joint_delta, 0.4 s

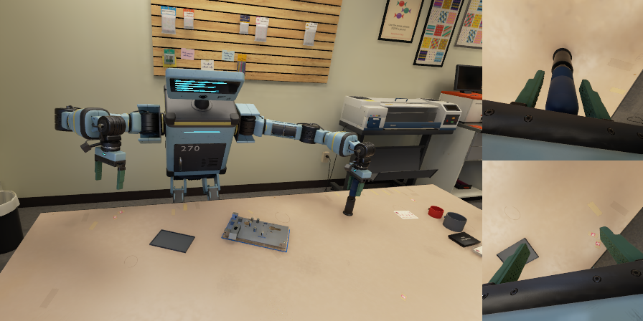R joints 145 71 -103 117 93 -96 90, 453 -382 232, 12 -12 -98, -71 -70 0, 110. L joints 108 74 -73 55 -95 93 72, 472 689 129, 0 -1 -100, -100 -1 0, 56. Torso joints 372. Base. Camera 1467 -185 731, -89 27 -38, 26 96 7

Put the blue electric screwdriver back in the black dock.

L516499505498492518499500 B500500500
